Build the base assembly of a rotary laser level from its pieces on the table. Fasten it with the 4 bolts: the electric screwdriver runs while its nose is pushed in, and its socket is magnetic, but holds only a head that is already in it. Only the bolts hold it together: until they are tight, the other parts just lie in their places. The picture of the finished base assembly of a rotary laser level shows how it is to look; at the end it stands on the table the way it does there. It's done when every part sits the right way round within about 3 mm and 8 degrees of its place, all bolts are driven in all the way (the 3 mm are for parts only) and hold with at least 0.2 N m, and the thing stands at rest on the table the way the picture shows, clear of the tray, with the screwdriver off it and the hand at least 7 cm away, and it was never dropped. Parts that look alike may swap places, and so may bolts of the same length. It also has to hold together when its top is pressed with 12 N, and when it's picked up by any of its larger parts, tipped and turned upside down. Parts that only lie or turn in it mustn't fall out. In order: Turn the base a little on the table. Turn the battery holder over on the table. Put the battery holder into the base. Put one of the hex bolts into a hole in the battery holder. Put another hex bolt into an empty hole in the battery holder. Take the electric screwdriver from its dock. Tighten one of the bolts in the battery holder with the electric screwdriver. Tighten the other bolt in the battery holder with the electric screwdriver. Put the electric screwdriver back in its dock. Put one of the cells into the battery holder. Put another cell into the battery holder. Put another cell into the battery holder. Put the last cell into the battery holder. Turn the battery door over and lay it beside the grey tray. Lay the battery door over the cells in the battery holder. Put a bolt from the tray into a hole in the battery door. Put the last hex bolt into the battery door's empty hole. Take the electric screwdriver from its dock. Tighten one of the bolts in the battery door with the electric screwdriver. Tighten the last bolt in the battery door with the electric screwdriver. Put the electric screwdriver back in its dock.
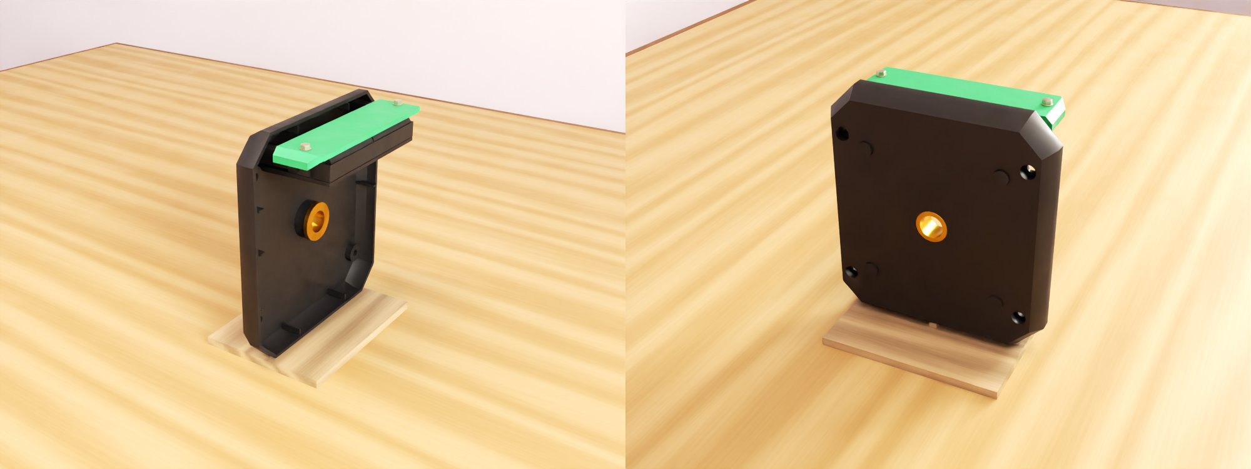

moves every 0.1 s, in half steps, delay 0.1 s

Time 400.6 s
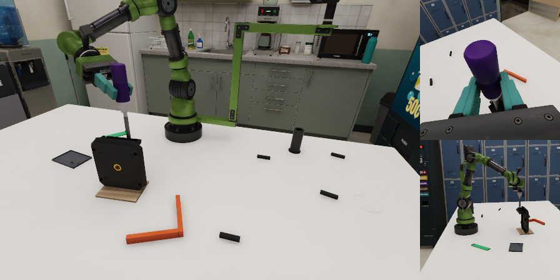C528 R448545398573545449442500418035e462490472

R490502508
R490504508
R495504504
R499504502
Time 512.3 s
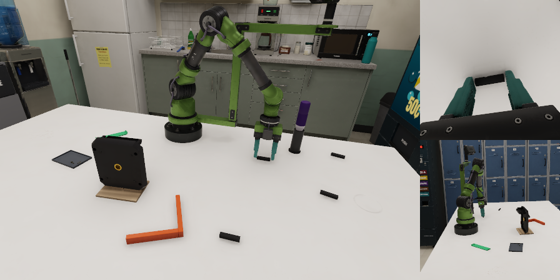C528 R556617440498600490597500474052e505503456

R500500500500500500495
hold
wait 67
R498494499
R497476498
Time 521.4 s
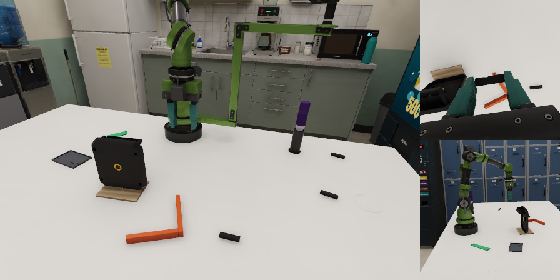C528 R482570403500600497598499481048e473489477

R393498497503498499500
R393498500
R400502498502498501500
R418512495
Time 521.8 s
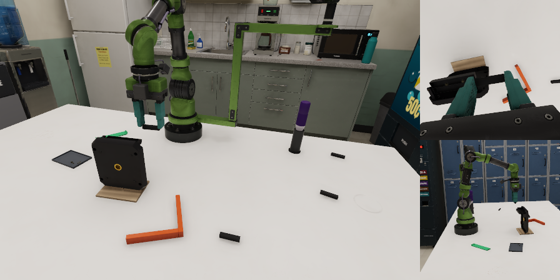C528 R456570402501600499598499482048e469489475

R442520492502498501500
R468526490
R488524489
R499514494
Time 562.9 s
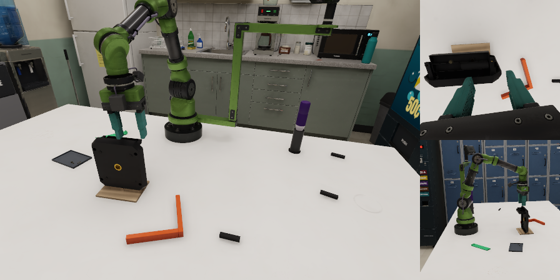C528 R454574390507600500600493505054e464494461

R550506452501464503495
R549514456499464502500
R548522458499464502500
R546528461499464502500e496524459
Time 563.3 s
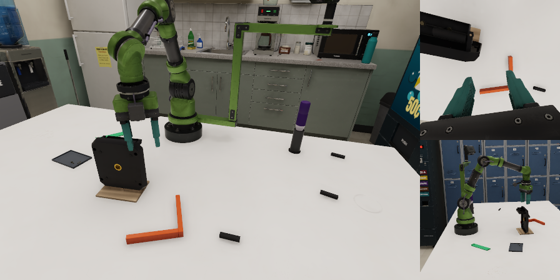C528 R463575380505600502596495528054e464497454

R544532464499464502500
R540536466497466501500
R537540470497468501500
R537544474499468502500
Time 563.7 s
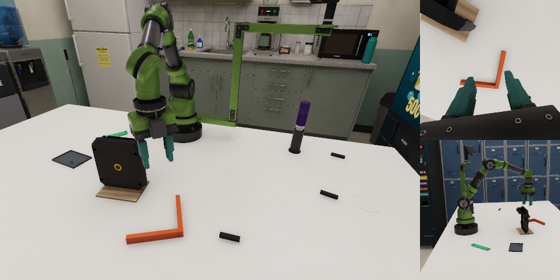C528 R474583372503600502583496555049e464504443

R537546474499468502500
R537548474498468499503
R536546471497468501500
R538546473499468502500
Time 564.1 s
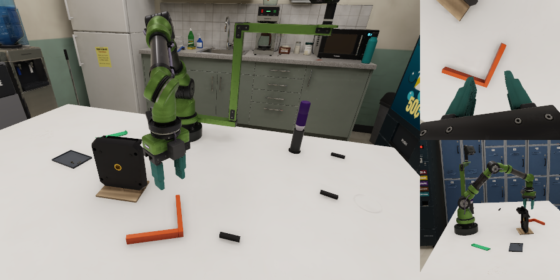C528 R482593366502600502567497574049e466511435

R535546473499468502500
R535546473497468501503
R537544474497468501495
R537544477497468501500
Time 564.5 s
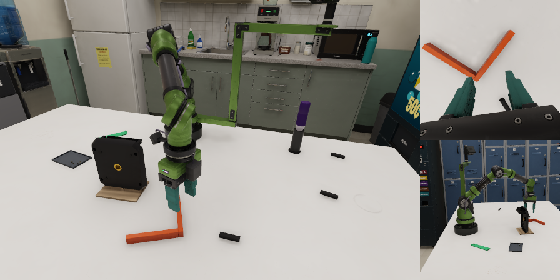C528 R489602361500600501550499587052e469517429

R537542477497470501500
R532536481498474499495
R522526486500482500500
R510514492500490500495
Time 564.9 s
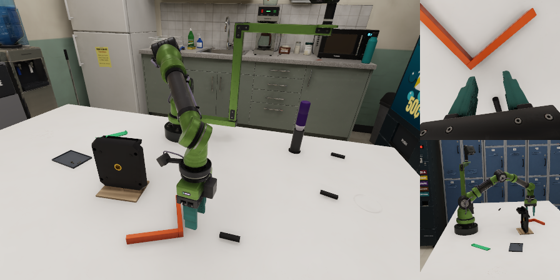C528 R497612356500600500528500596044e473526423

R502506497
R501502498498500499497
R500500500
hold
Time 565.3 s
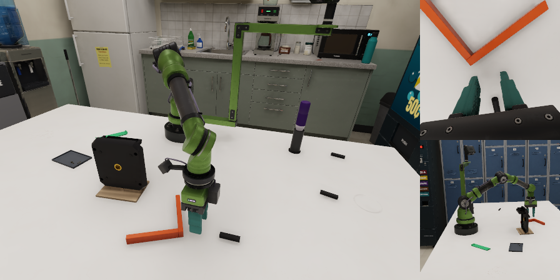C528 R498613355500600500525500597036e473527422

hold
hold
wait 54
R503500499500502500495
R507500497500508500500
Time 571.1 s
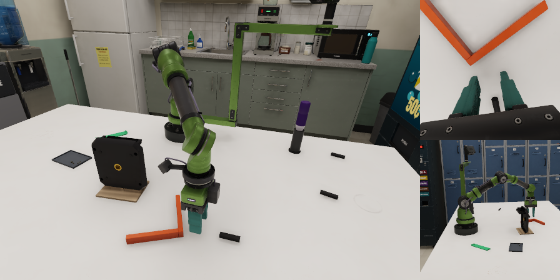C528 R498613355500600500526500597036e473526423

R512500496500516500500
R521500495500524500500
R526500494500530500495
R529500493500532500500
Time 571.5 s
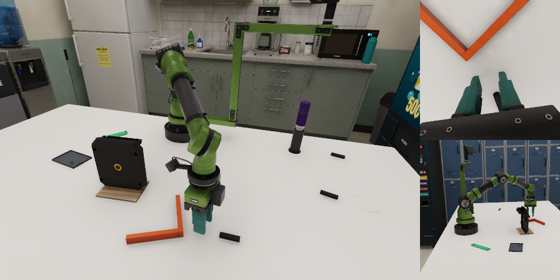C528 R502613354500600500539500592026e475527422

R530502491500534500495
R531502490500534500500
R530500491500534500495
R530498491500534500500
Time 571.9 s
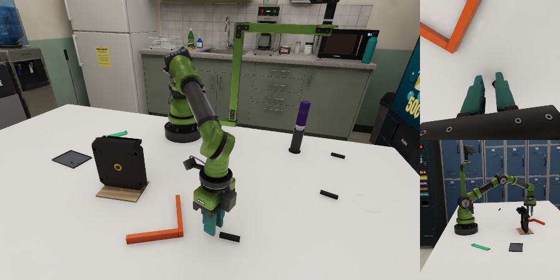C528 R509613352500600500563500577016e482531420

R530498491500534500495
R530500491500534500500
R526502494500532500497
R519504493500526500500
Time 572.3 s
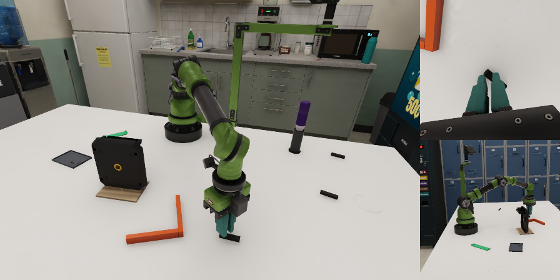C528 R515613350500600500579500561006e486534420

R515508496498518499497
R511514498498510499500
R506516499500504500500
hold
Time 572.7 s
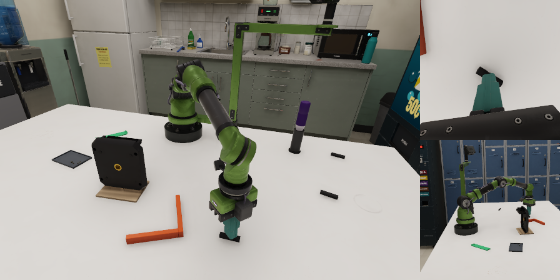C528 R518616350501600500586500551000e489538419

hold
hold
hold
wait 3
R498502499
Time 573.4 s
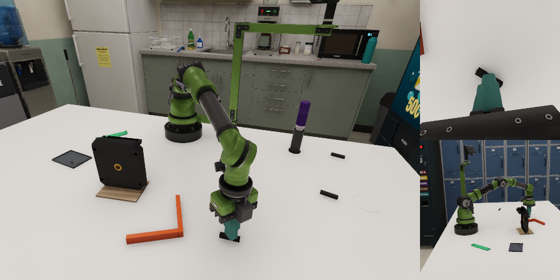C528 R518616350501600500586500551000e489538419

R498504499
R500504500
hold
R501504503
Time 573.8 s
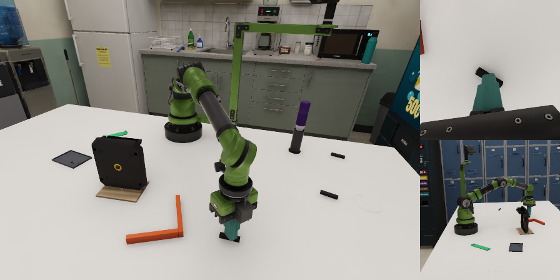C528 R518616349501600500586500551000e489538419

R501504506
R502502508
R502502508
hold
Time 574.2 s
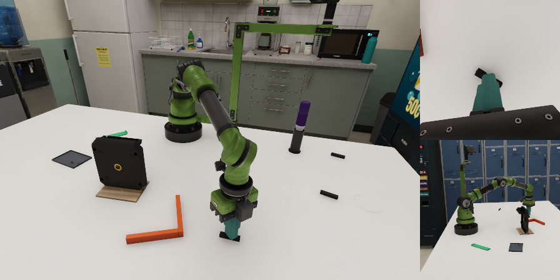C528 R518616351500600500586500551000e489537419

R501504503
hold
hold
hold
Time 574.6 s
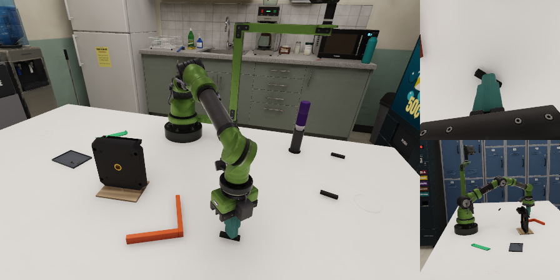C528 R518616351500600500586500551000e489536420

hold
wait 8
R499502502
R499498502
R500494500500502500500
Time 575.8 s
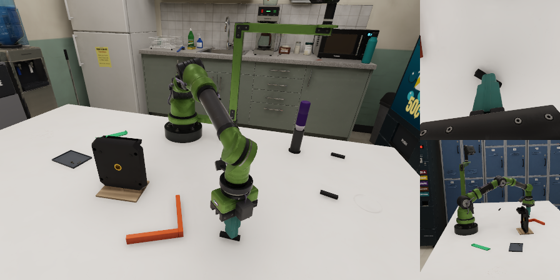C528 R518616351501600500586500551000e489536420

R499490497500504500509
R501490496498512499500
R501494496497520498518
R501498496497526498500
